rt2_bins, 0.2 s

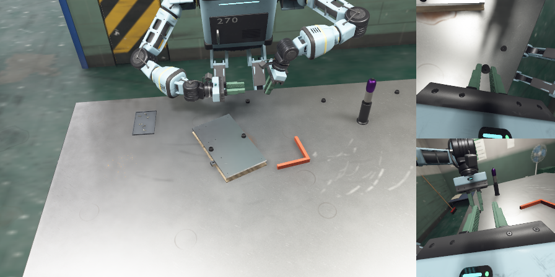R 469 -15 164, 0 100 -1, 100 0 0, 29. L 426 97 110, 0 -36 -93, -99 -12 5, 19. Base. Camera 1868 -92 1287, -70 -4 -71, 2 100 -8

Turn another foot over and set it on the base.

0 128 128 128 128 128 128 189 136 116 136 72 125 123 215 128 128 128
